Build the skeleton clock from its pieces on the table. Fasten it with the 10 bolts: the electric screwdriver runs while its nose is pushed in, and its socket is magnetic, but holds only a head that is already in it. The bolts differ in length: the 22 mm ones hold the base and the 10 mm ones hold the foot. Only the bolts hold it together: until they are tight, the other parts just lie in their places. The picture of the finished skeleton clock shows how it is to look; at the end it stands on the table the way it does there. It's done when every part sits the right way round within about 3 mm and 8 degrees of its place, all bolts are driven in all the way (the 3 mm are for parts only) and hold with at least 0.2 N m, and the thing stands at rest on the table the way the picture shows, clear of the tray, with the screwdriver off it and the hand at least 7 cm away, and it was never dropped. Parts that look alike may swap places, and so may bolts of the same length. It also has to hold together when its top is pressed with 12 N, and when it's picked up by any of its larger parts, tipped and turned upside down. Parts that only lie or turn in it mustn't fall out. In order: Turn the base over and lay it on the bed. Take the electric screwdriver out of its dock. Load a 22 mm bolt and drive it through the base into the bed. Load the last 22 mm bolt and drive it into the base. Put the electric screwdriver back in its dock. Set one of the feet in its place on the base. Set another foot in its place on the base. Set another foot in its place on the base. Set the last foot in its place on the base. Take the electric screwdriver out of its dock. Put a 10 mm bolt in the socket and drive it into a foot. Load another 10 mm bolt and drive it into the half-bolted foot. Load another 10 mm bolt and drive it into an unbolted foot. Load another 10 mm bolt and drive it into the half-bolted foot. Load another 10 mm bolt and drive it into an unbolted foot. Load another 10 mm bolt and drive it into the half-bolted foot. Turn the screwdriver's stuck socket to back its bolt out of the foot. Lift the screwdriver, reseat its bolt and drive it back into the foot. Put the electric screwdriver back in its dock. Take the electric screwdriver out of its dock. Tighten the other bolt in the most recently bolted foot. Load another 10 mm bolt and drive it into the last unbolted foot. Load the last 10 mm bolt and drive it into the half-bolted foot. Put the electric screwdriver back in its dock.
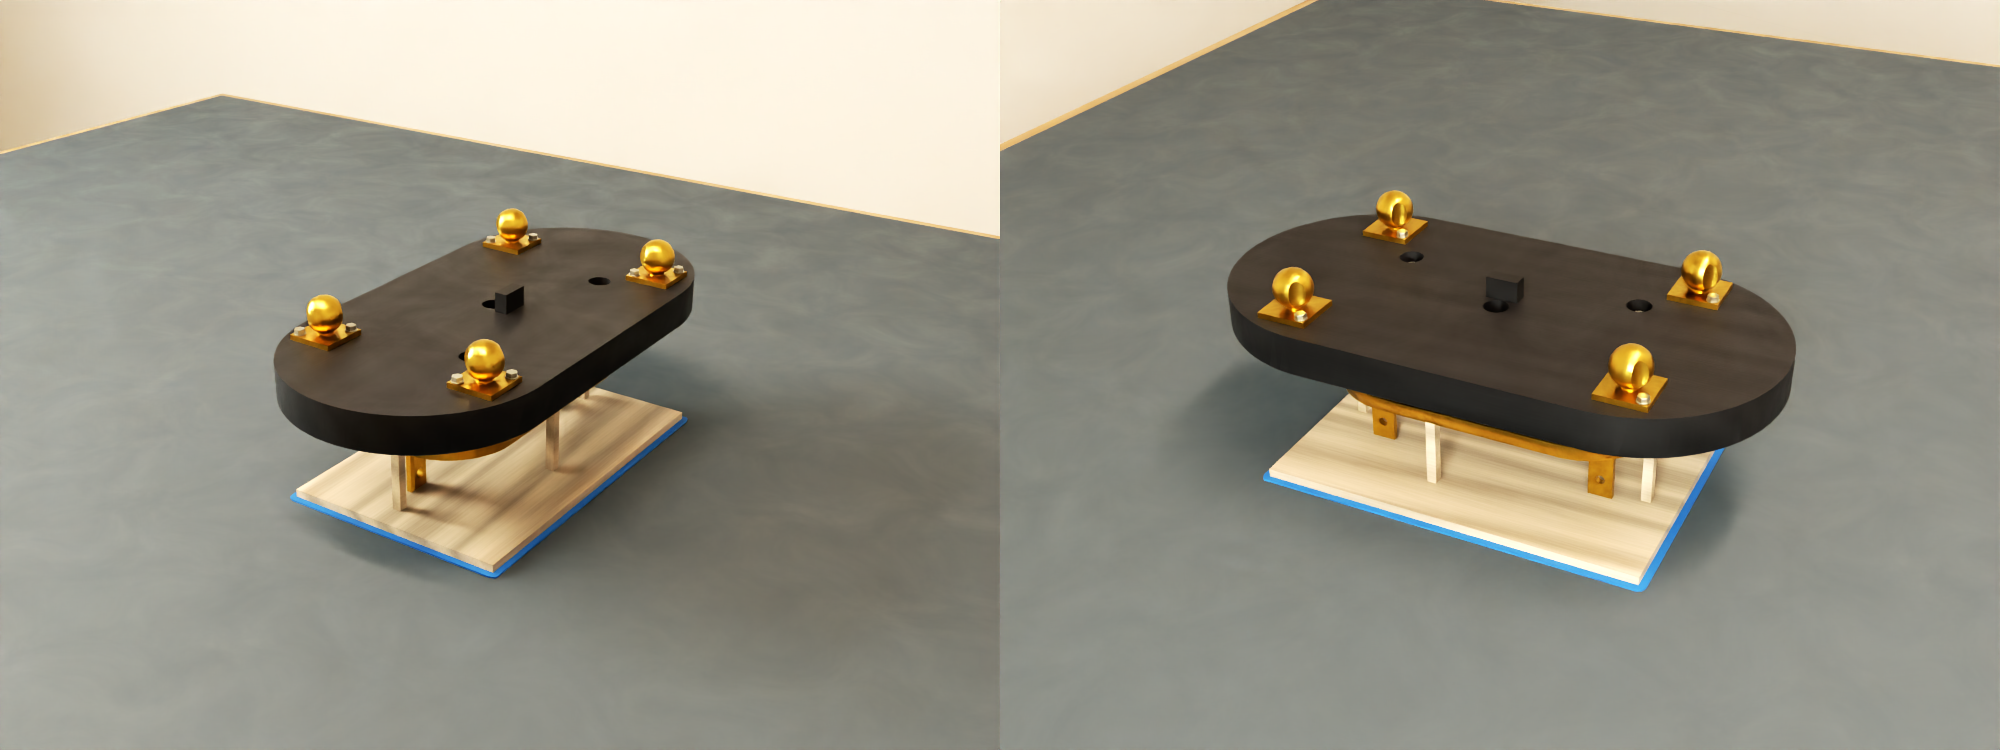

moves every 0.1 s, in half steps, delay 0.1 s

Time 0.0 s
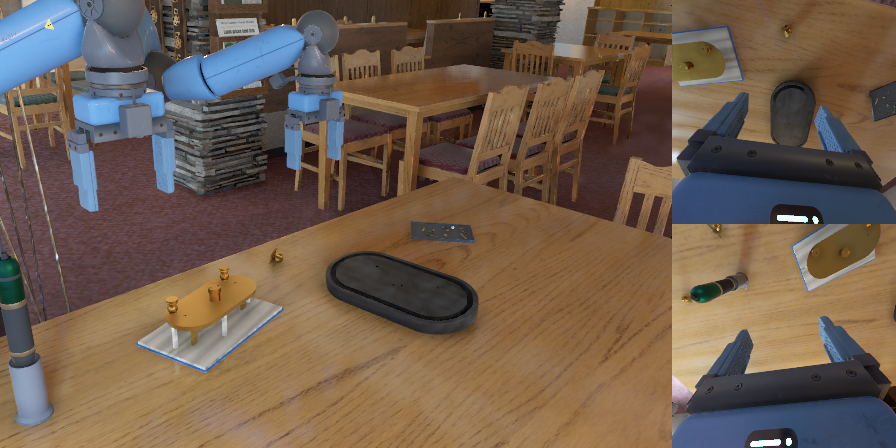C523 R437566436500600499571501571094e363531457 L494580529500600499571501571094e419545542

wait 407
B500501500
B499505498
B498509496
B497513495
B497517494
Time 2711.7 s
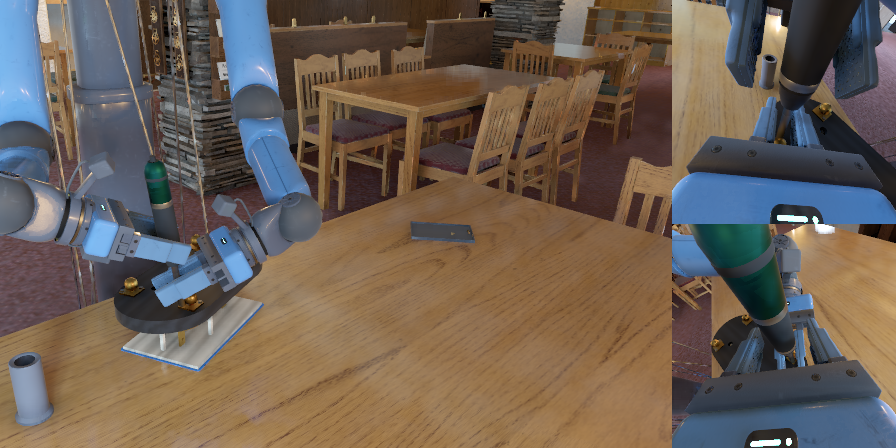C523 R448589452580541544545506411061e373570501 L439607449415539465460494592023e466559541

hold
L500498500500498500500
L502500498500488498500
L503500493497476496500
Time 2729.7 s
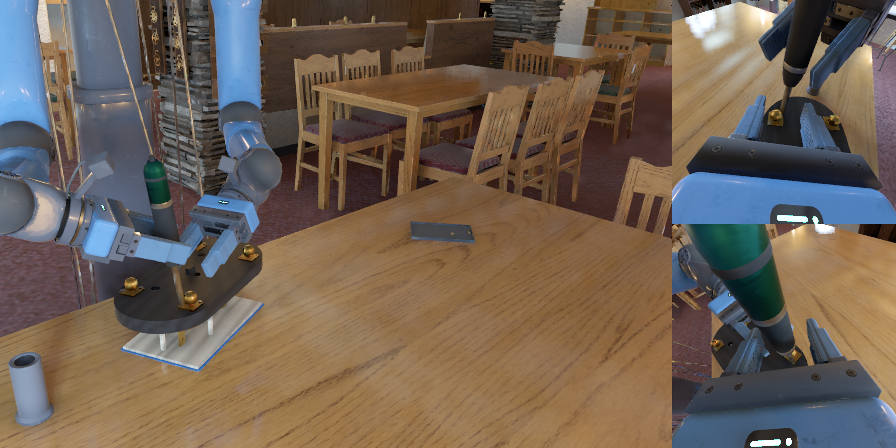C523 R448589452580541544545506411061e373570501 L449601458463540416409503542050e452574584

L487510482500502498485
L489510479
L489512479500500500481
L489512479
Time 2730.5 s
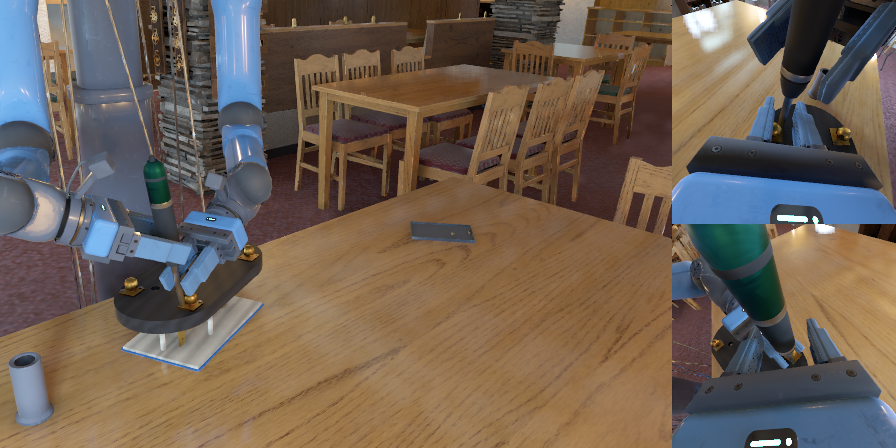C523 R448589452580541544545506411061e373570501 L445605450462540417410504543028e453573576

L491508483500500500496
L492506485
L494504487
hold
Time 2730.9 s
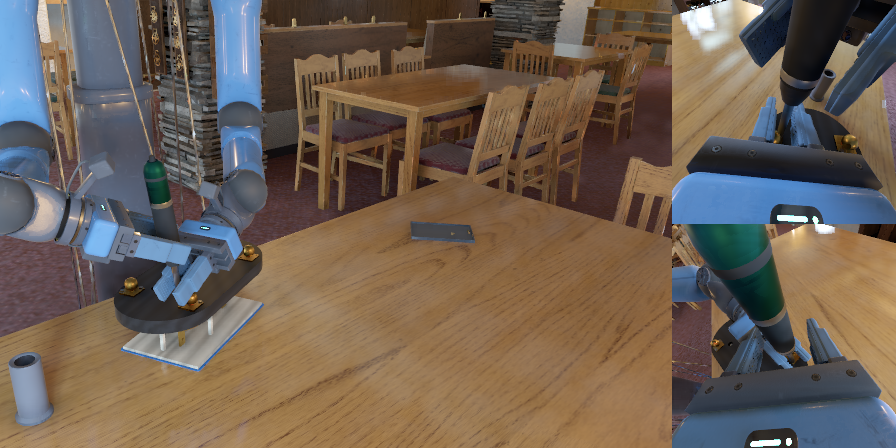C523 R448589452580541544545506411061e373570501 L443607446462540417410503543024e453573573

L498500500
hold
hold
hold
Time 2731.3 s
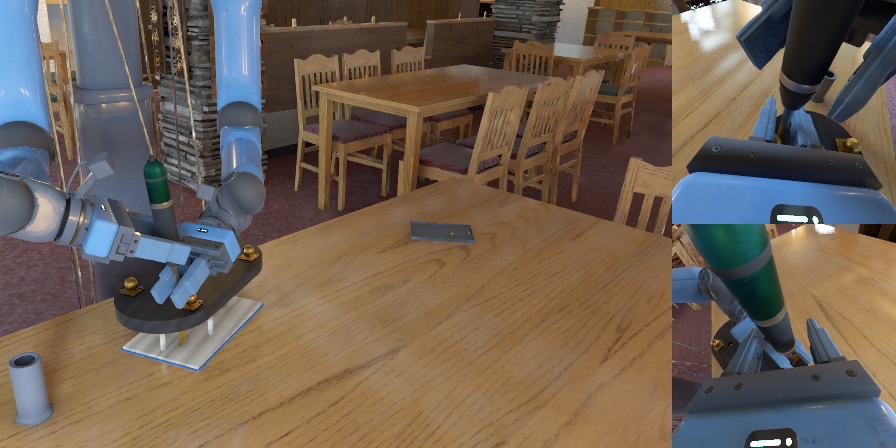C523 R448589452580541544545506411061e373570501 L443607445462540417410504543024e453572572

hold
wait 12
L498500500502510500500
L494500503502524502500
L493500505502530502500
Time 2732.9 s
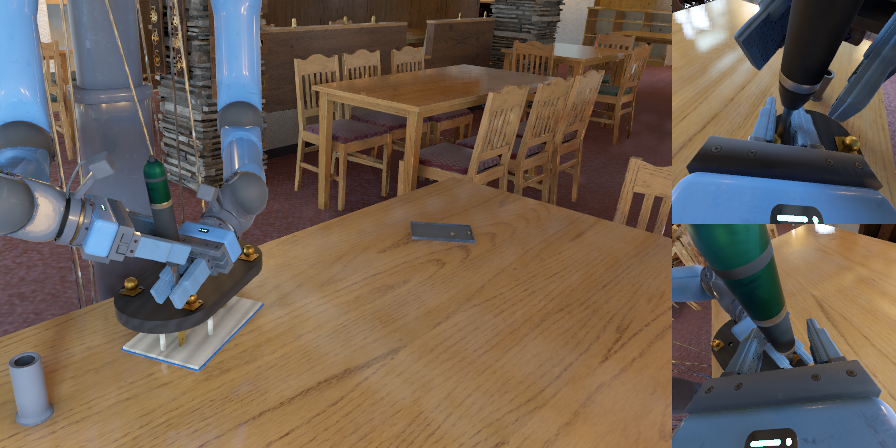C523 R448589452580541544545506411061e373570501 L442607445458541419412503548024e454572571

L493498505502532502500
L493498505503532504500
L493500507505532503500
L493500507505532503500
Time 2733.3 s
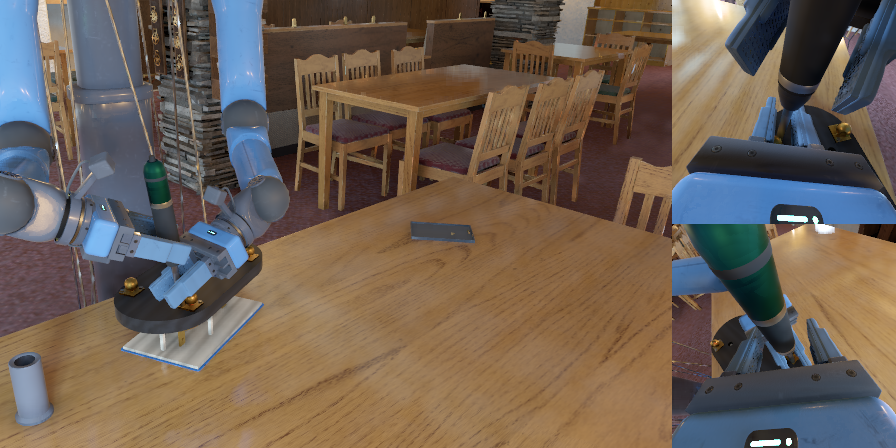C523 R448589452580541544545506411061e373570501 L441607446439541432426501567024e457570563

L493498505502532502500
L495500507502532502500
L495500509505532503500
L495500509505532503500
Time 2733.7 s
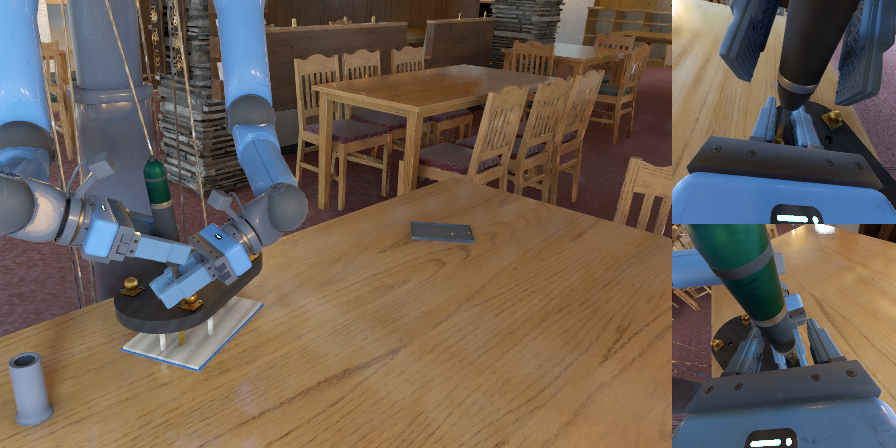C523 R448589452580541544545506411061e373570501 L439607448424541450444498583024e461566553

L495500509502532502500
L497498507502522500500
L498498502502508500500
hold
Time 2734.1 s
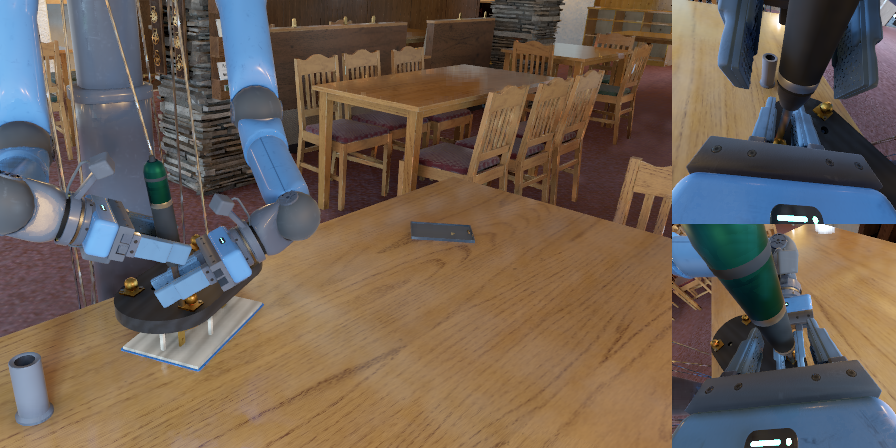C523 R448589452580541544545506411061e373570501 L439607449415540466461496592024e465559542

hold
hold
hold
hold
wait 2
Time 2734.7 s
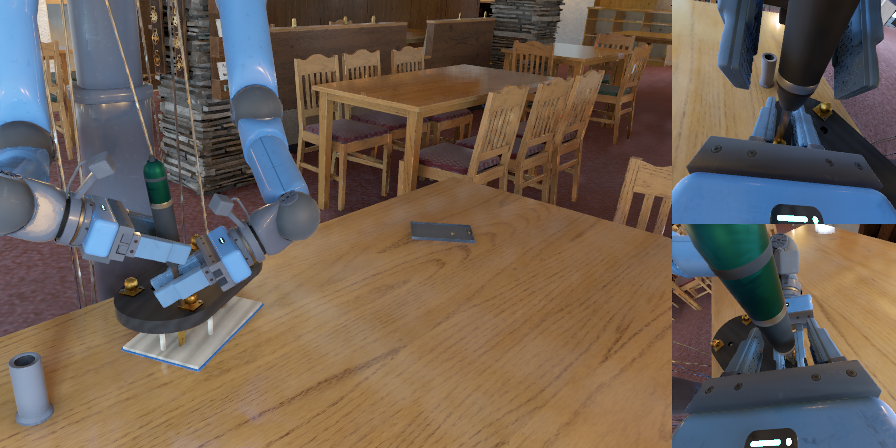C523 R448589452580541544545506411061e373570501 L439607449415541466461496592024e466559542

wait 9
R498500500500500500488 L500500500500500500503
R496500501499500496500
R496500501499500494475 L500498500
R494498501499500492500
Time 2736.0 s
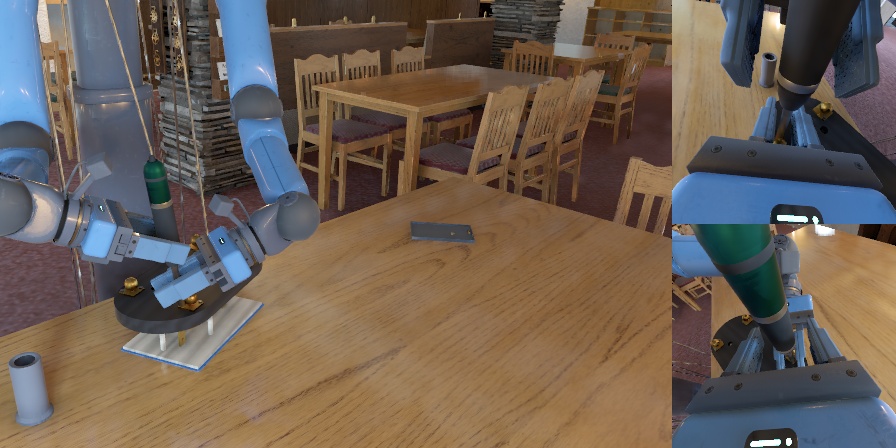C523 R447589452581539544545505411061e372570501 L439607449415541466461496592024e466559542

R494498501499500494500 L500498500500500500495
R496500501499500496500 L500500500
hold
L500500500500500500505
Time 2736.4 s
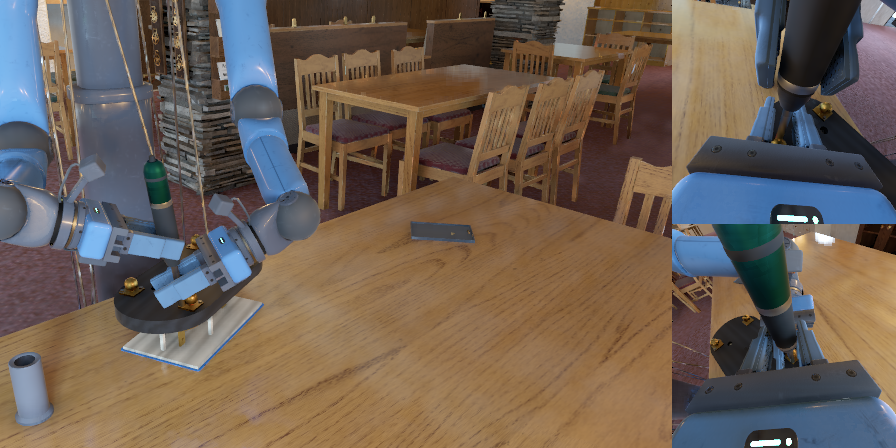C523 R446589452582536543546503411036e372570502 L439607449415541466461496592027e466559542

L500498500500500500490
L500498500500500500478
hold
hold
hold
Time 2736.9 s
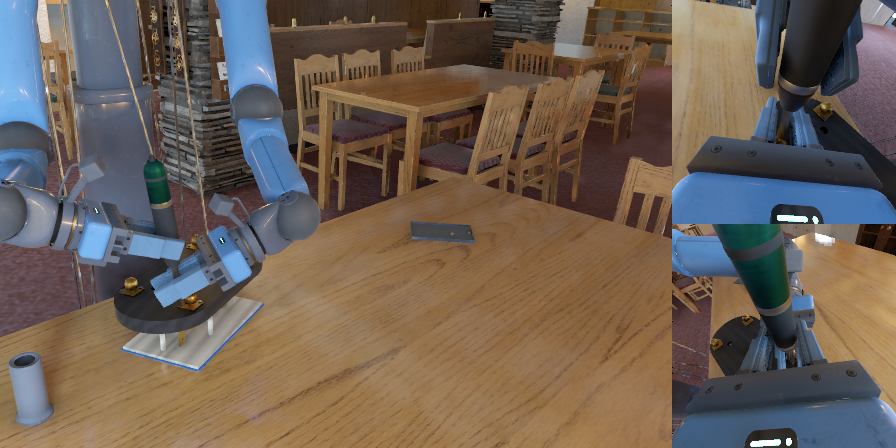C523 R446589452582536543546503411036e372570502 L439607449415541466461496592022e466559541

hold
hold
hold
R500498500502500502500 L500500500500498500500
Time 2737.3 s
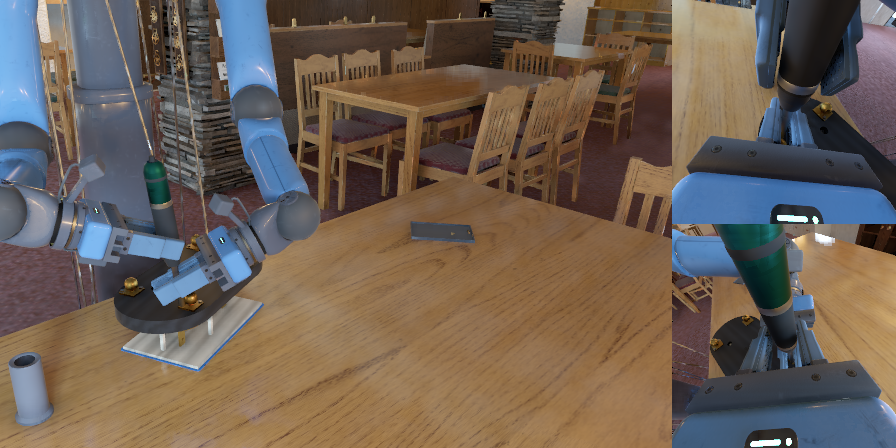C523 R446589452582536543546503411036e372570502 L439607449415541466461496592014e466559541

R506500497505500505500 L500500498500492500500
R509500495505500507500 L501500496500486500500
R505498495505500507500 L501500496498484500500
R502500498 L501500496498484500500
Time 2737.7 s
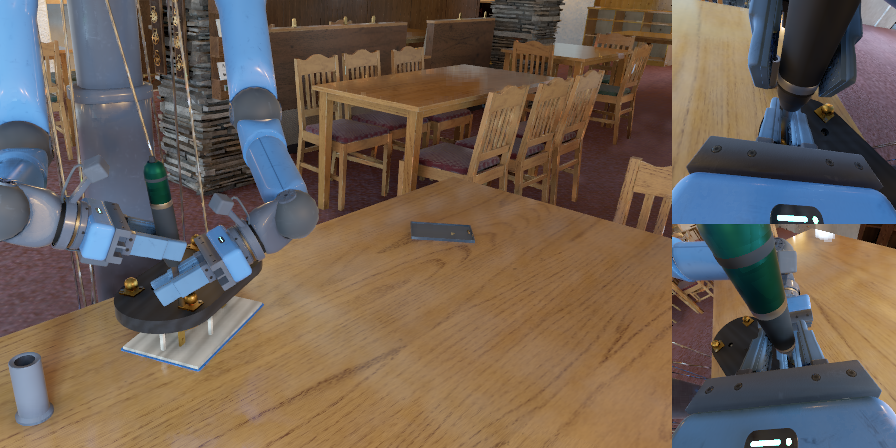C523 R447589451581538544545507411037e372569500 L439607449417541461456495590014e465561544

R502500498500500502500 L504500497500484500500
R504500497501500504500 L504500497500484500500
R506500497501500506500 L504500497500484498500
R506500499501500506500 L502500498498484498500
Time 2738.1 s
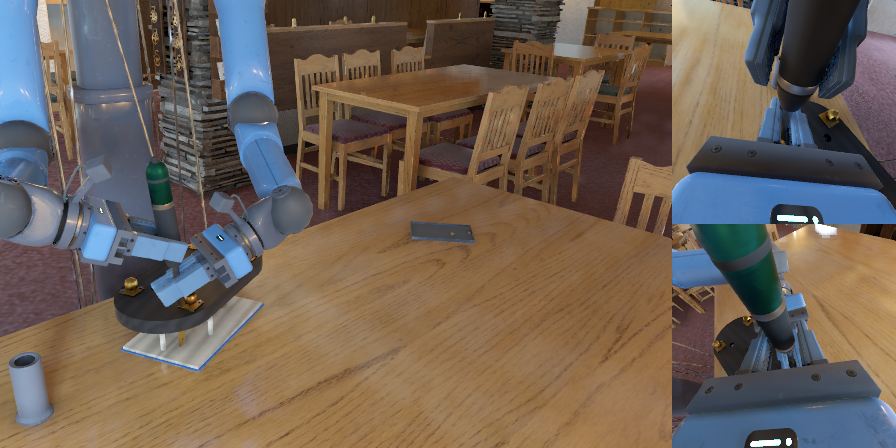C523 R448589451580539545545509411037e373569499 L439607448423540451445495584014e463564550

R506498499501500506500 L502502498498484500500
R508498499 L502502498500484500500
R506498499 L502502498500484498500
R502498500500500498500 L502502498498486498500
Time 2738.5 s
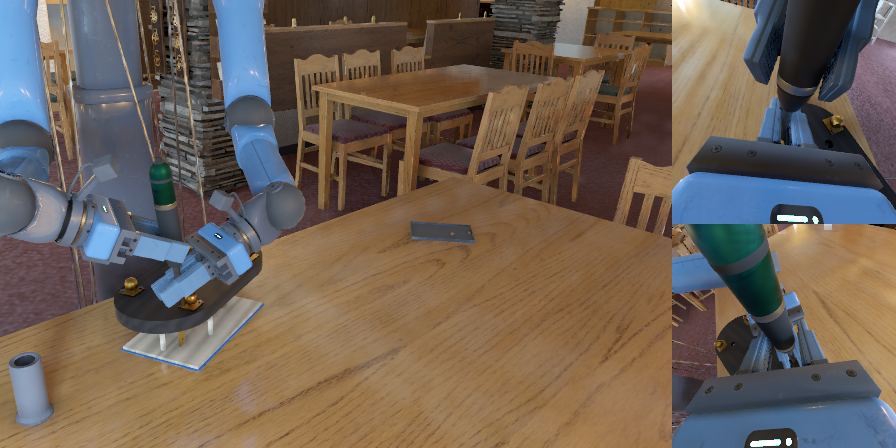C523 R448589451578542546545512412037e374569498 L440607447429541442435495576014e460567555

R498498498499500496500 L502500500498484500500
R497498496499502496500 L504500499500484500500
R500498498500502500500 L504502499500484500500
R504500499501500504500 L504502499500484500500
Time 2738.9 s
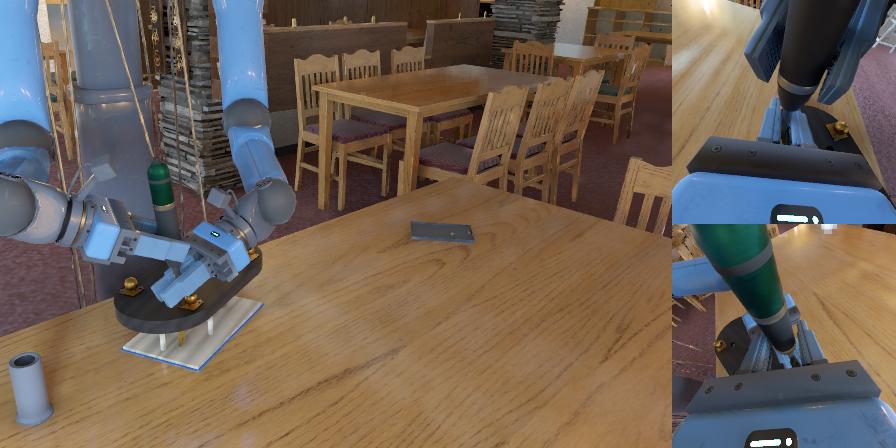C523 R448589451579541545546510412037e373569499 L441607446437541434427496568014e458569560

R508500499501500506500 L504502499500484500500
R508500499501500504500 L504502499502484502500
L502502500502484500500
R502500498500500498500 L502502500500484500500
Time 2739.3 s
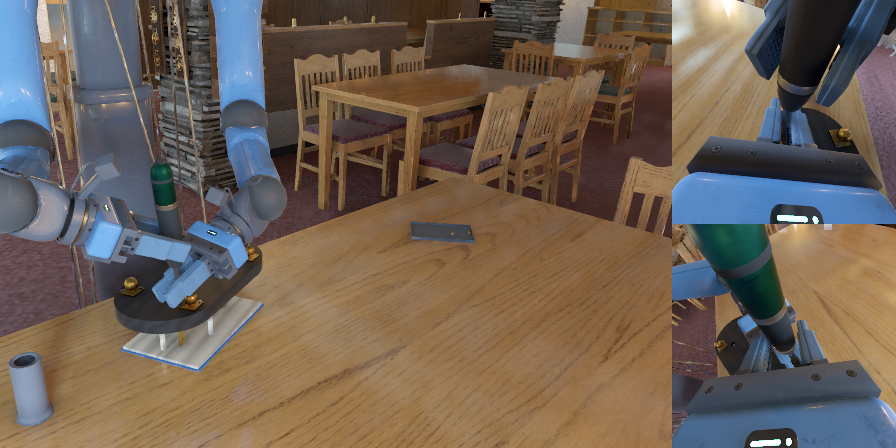C523 R449589451578543546545512412037e374569498 L442607445445540427419496559014e456571565

R498500498499502496500 L502502500500484500500
R498500498501502496500 L502502500502484500500
R502498498500500500500 L504502499502484502500
R504498499501500504500 L502502500501486504500
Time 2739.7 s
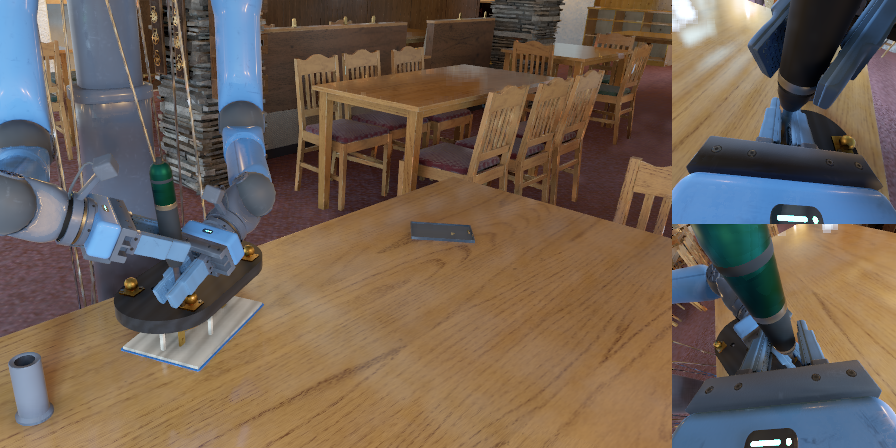C523 R448588451579541546545511412037e374569499 L442607445455541421412498548014e455572569

L502502500500492502500
hold
L498502500
hold
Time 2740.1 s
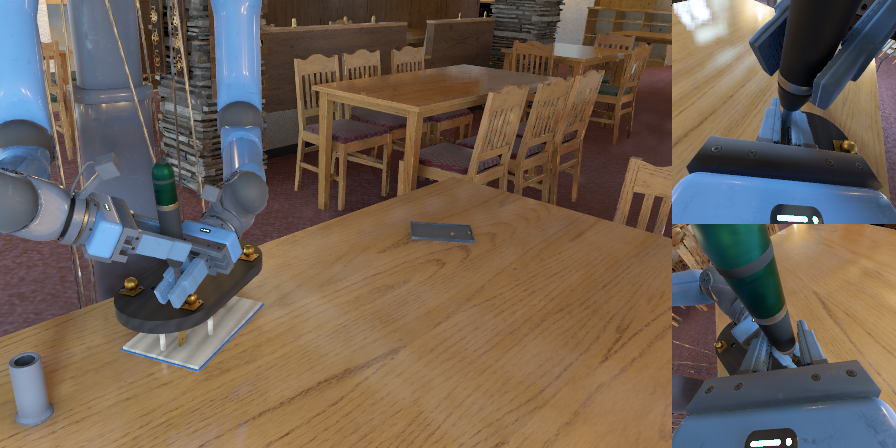C523 R449588451578542546545512412037e374569498 L443607445461541418409497542014e454572571

hold
hold
R502500498500500500525 L498502500502500502514
L498502500500500502509
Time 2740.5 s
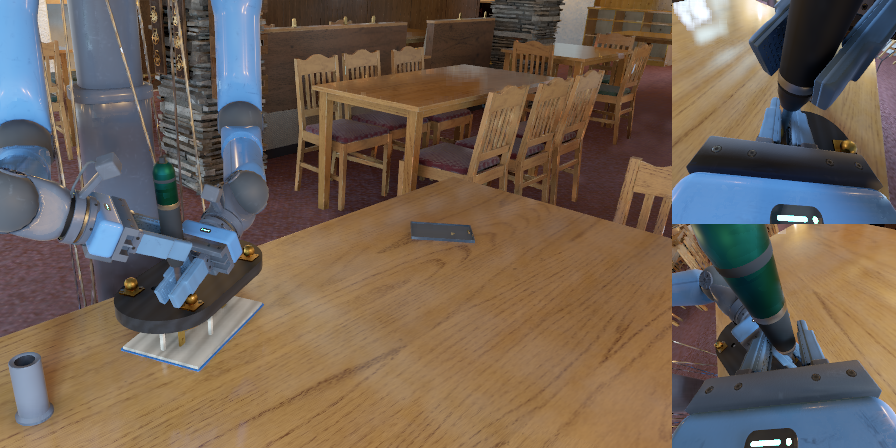C523 R449588451578542546545512412037e374569498 L443607445461541418409497542014e454572571

hold
hold
hold
hold
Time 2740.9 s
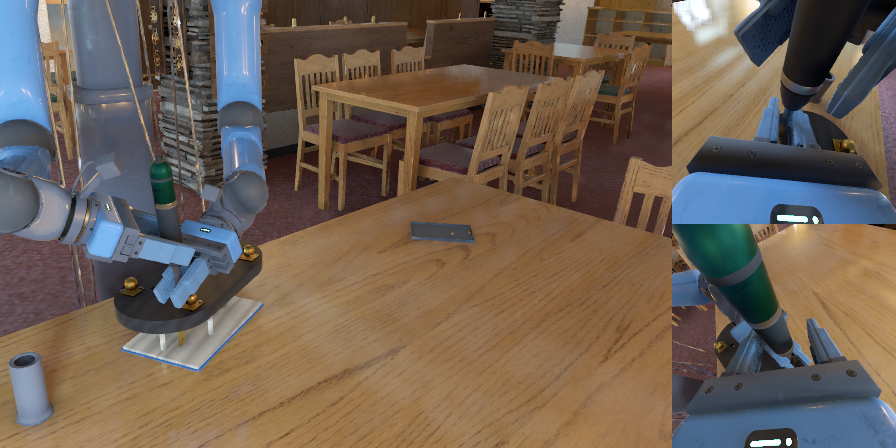C523 R449588451578542546545512412062e374568498 L443608445460541418409497542023e454572571

R498500500
R496500503498500498500 L500498500
R494500503
R494500503497500496500 L498498502500508502500
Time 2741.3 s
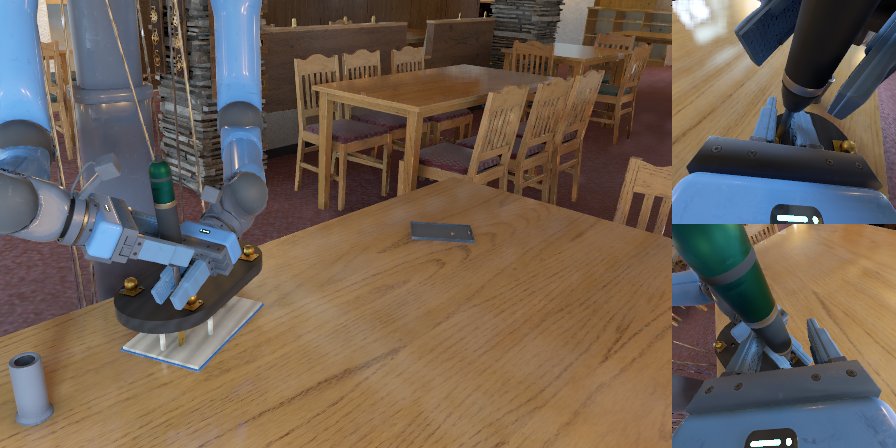C523 R449588451578542546545511412062e374569498 L443608445460541418409497542023e454572571

R496500503497500494500 L494500503500522502500
R496500503497500494500 L492500503500530500500
R498500502497500496500 L493500505500532502500
R498500502498500498500 L493498507500532502500
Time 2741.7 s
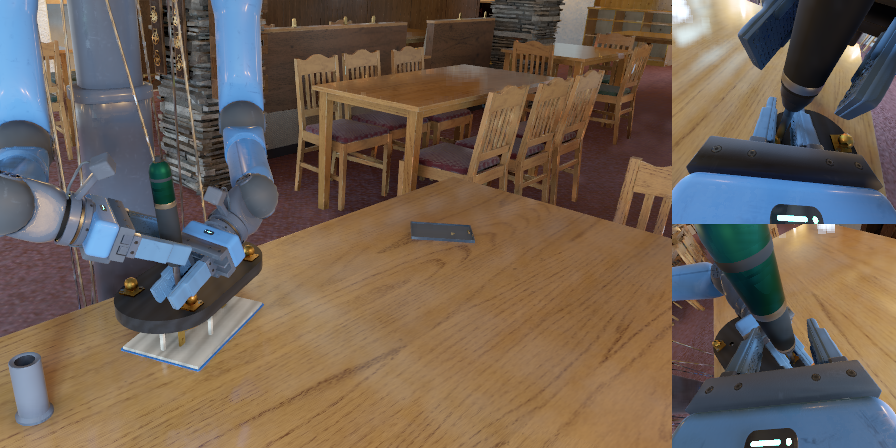C523 R448589451580541545546508411062e373569500 L442608445449541424416496554023e455571567

L493498507500532500500
L493500507502532500500
L493500507502532502500
L495500507500532502500
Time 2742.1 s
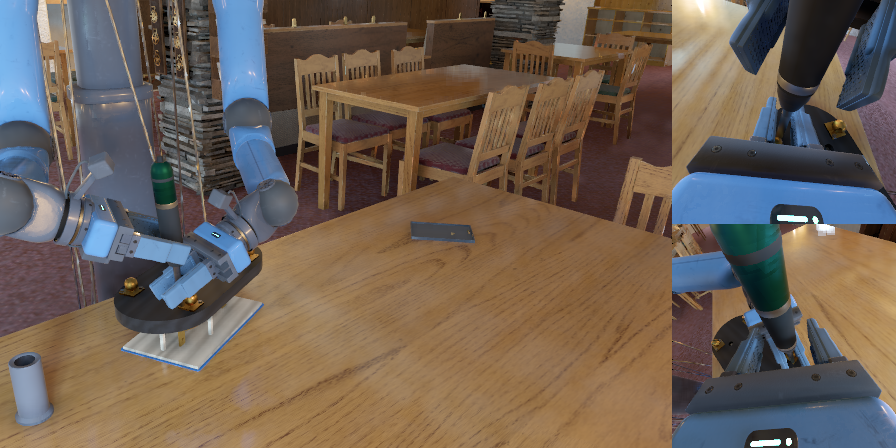C523 R448589452580540544546506411062e373569500 L440607447432540439432496573023e459568558

L495500507500532502500
L495500509502532500500
L495500509502532500500
R500498500 L497498507502524500500
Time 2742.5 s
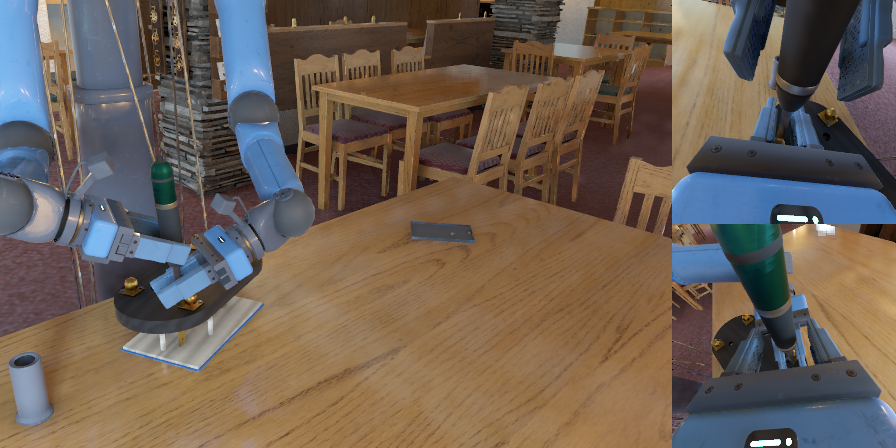C523 R448589452580540544546506411062e373569500 L439608448419540457451495587023e464563547

hold
hold
hold
hold
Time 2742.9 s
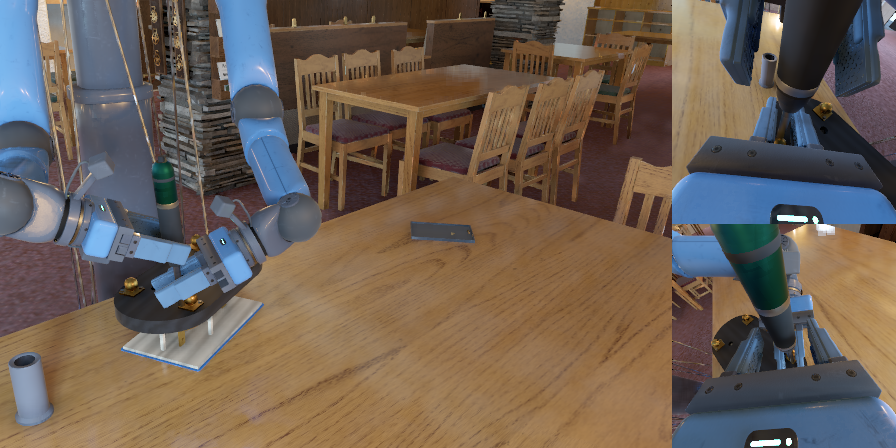C523 R448589451580540544546507411062e373569500 L439607449415540466461494592023e466559541

R500500500
hold
hold
hold
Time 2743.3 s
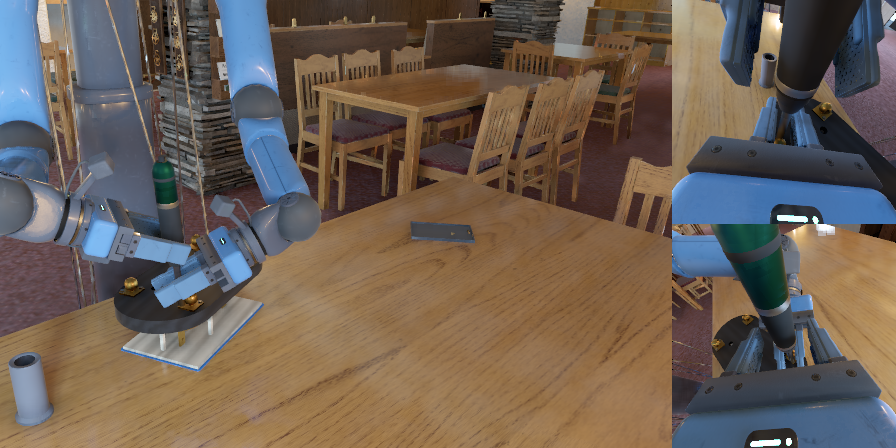C523 R448589451580540544546507411062e373569500 L439607449415540466461494592023e466559541

hold
hold
hold
hold
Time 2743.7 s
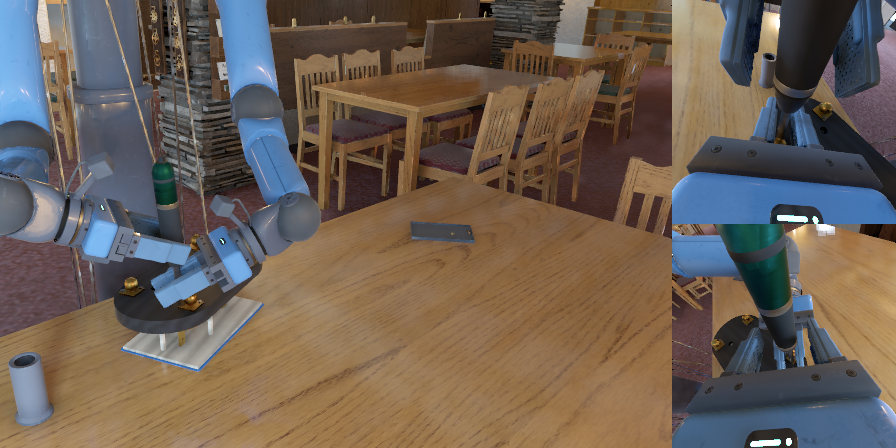C523 R448589451580540544546506411062e373569500 L439607449415540466460494592023e466559541

hold
hold
hold
hold
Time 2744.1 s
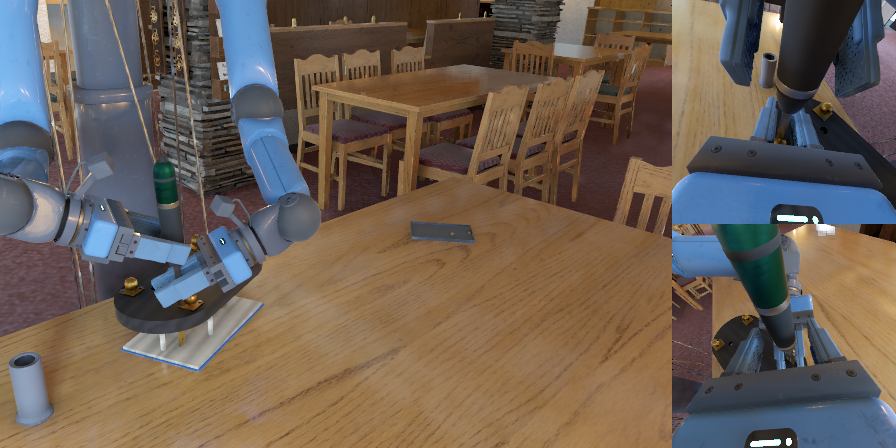C523 R448589451580540544546506411062e373569500 L439607449415540466460494592023e466559541

hold
hold
hold
hold
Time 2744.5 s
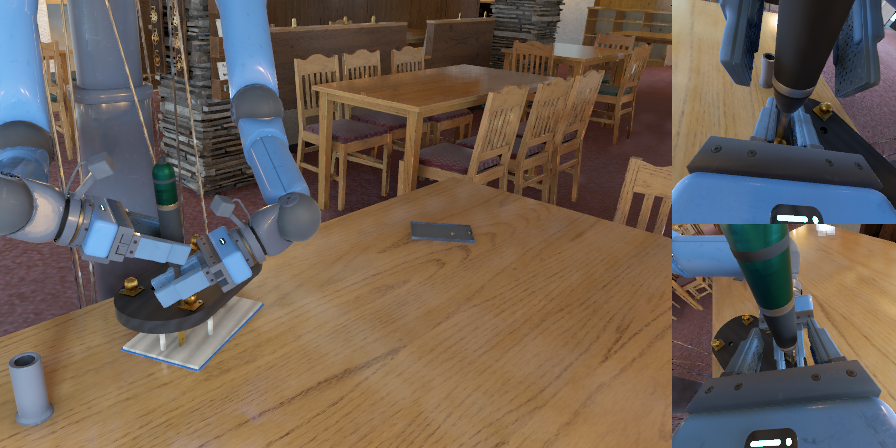C523 R448589451580540544546506411062e373569500 L439607449415540466460494592023e466559541

hold
hold
hold
hold
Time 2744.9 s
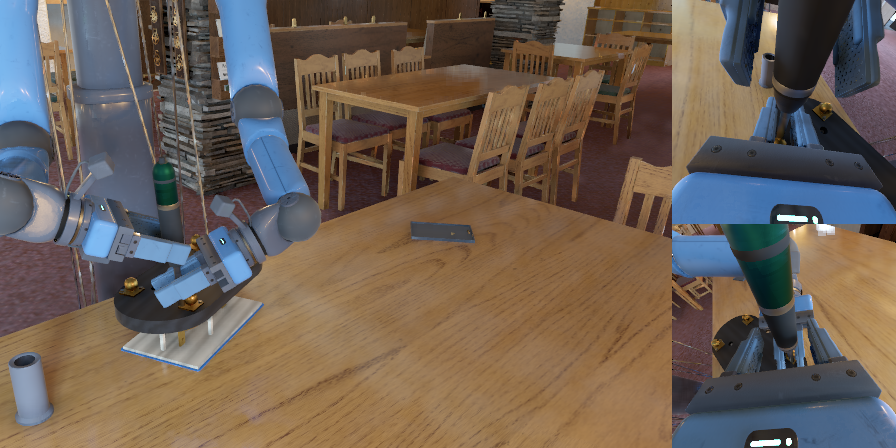C523 R448589451580540544546506411062e373569500 L439607449415540466460494592023e466559541

hold
hold
hold
hold
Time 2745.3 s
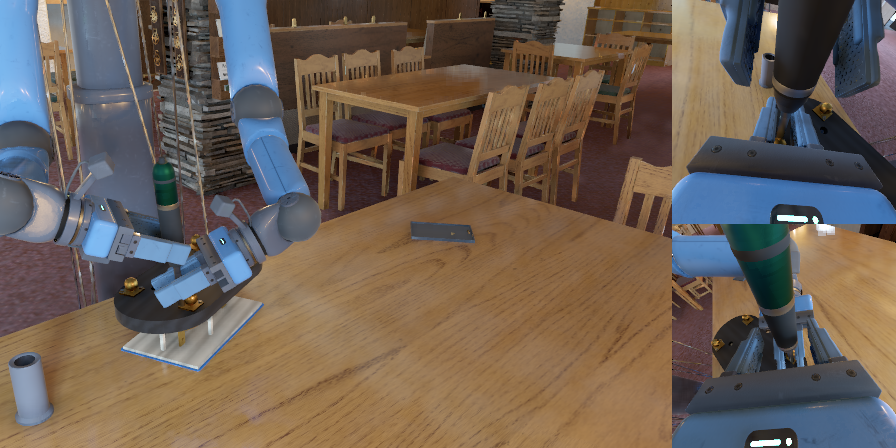C523 R448589451580540544546506411062e373569500 L439607449415540466460494592023e466559541

hold
hold
hold
hold
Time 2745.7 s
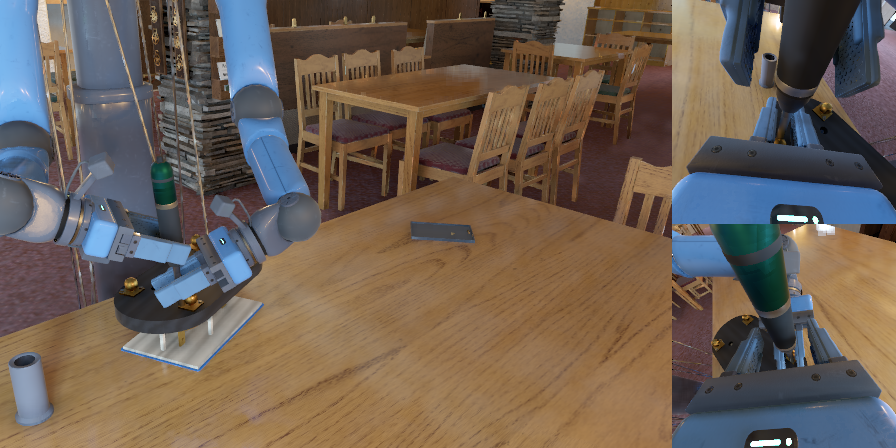C523 R448589451580540544546506411062e373569500 L439607449415540466460494592023e466559541

hold
hold
hold
hold
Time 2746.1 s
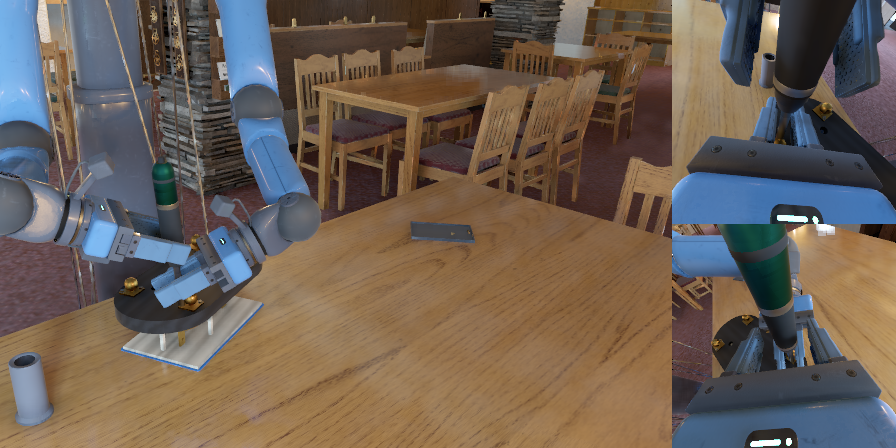C523 R448589451580540544546506411062e373569500 L439607449415540466460494592023e466559541

R500500500500500498488 L500500500500500502503
R498500500 L500500500501500504500
R496500501502500498475 L500498500501500504500
R496498501 L500498500500500502496
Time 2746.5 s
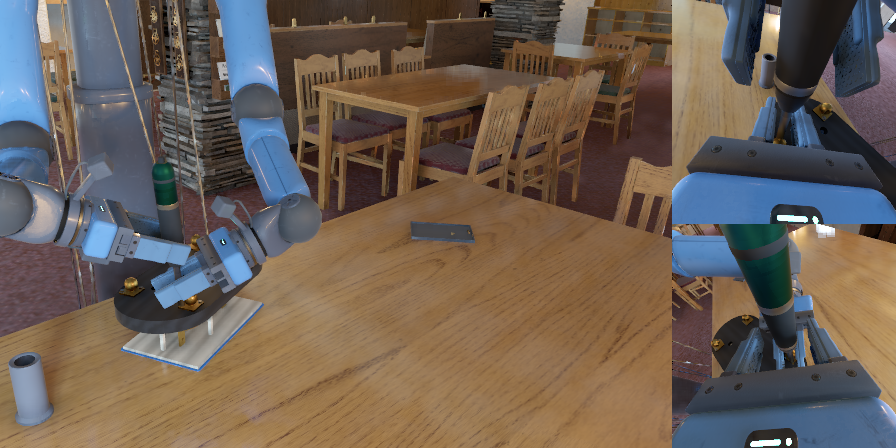C523 R447589451580540544546506411062e373569500 L439607449414539466461493592026e466558541

R498498500500500498500
hold
L500500500500500500506
L500500500500500500478
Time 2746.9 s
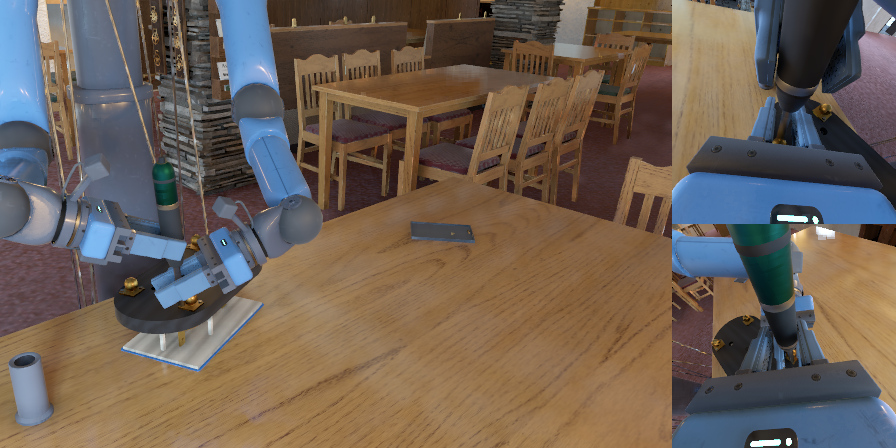C523 R447588451581539544546506411037e372569500 L439607449414538466461493592022e466558540

hold
hold
hold
hold
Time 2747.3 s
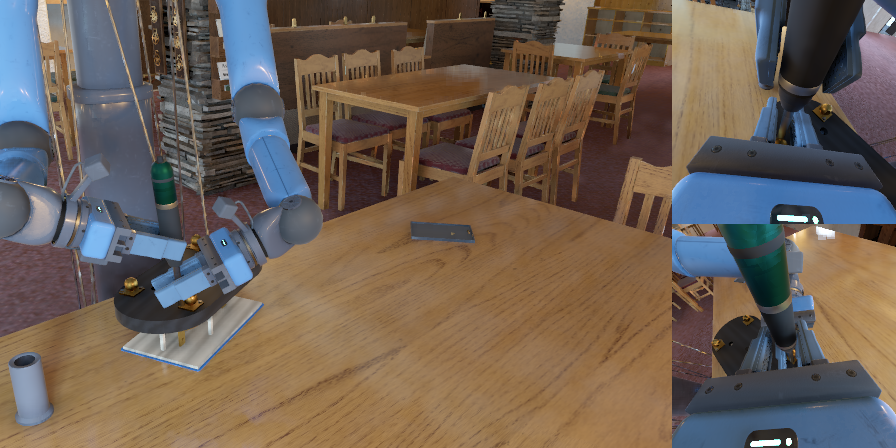C523 R447589451581539544546506411037e372569500 L439607449414538466461493592017e466558540

hold
hold
hold
hold
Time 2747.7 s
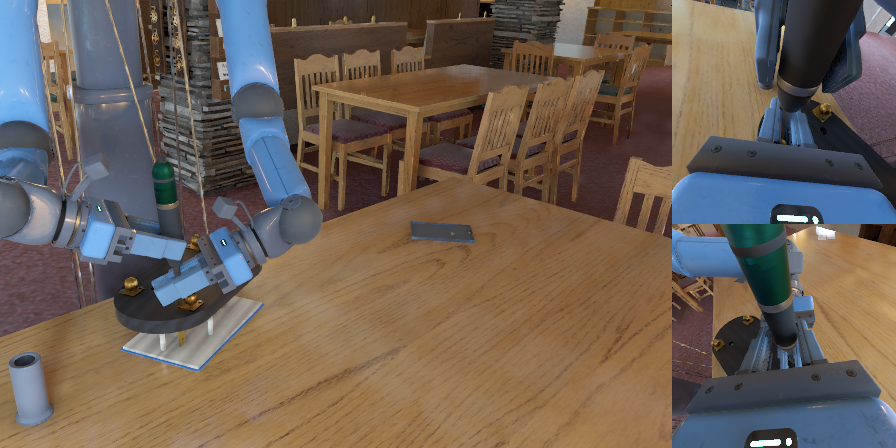C523 R447588451581539544546506411037e372569500 L439607449414538466461493592014e466558540

R504500497503500504500 L502500498498494500500
R508502497503500510500 L503500495498488500500
R508500497503500508500 L503500495500484500500
R504498497501500504500 L503500495500484500500
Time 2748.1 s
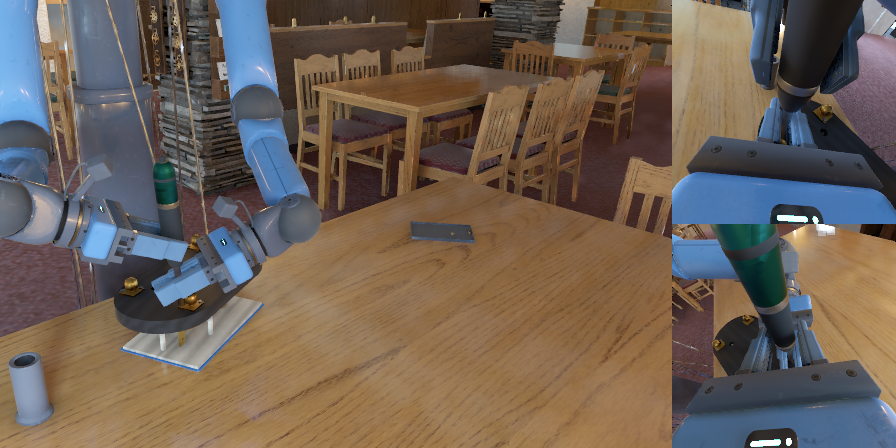C523 R448589451580541545546509411037e373569499 L439607449416538462457493590014e465560543

R502500500501500504500 L503500495498484498500
L503500495498484498500
R504500499500500502500 L503500495500484500500
R506500499499500504500 L503500495500484500500
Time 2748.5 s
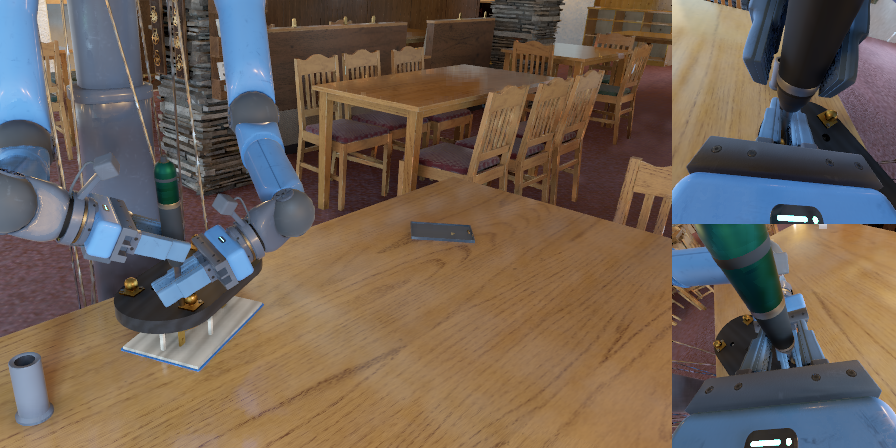C523 R448589451578542545545510412037e374569499 L439607448421538452446493584014e463564549

R506502501499500506500 L503500495498484500500
R506500501499500506500 L503500495498484498500
L501500496500484498500
R500498500500500498500 L501500496500484498500
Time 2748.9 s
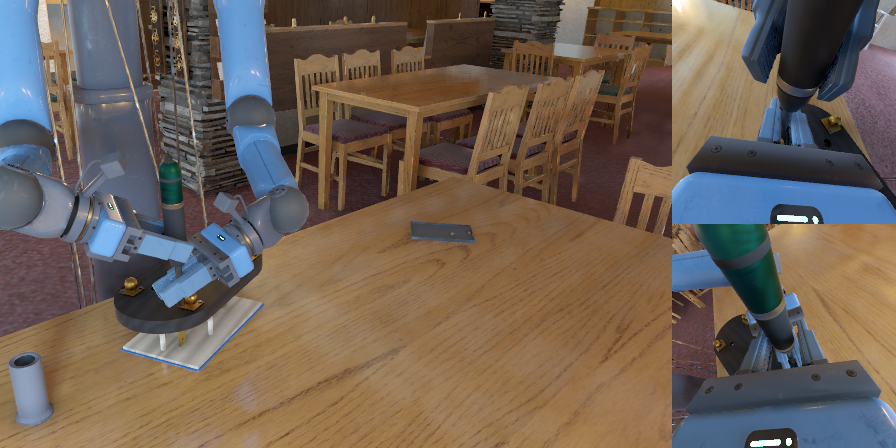C523 R449589451577546545545512412037e374568498 L440607447427538443436492577014e461567555

R498498500501500494500 L501500494498484498500
R496498501 L503500493498484498500
L503500493498484500500
R502500500501500504500 L505500493498484500500
